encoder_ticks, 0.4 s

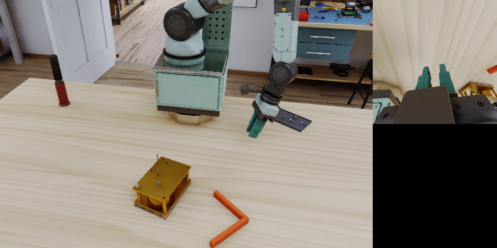R joints -75 47 -16 122 -5 24 -39, 216 246 87, 12 -30 -95, 96 28 3, 21. Camera 1126 196 719, -81 -16 -56, -19 98 0
1195,2587,1861,3437,1992,2325,1607,21

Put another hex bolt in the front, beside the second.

1029,2667,1866,3294,2012,2524,1739,18
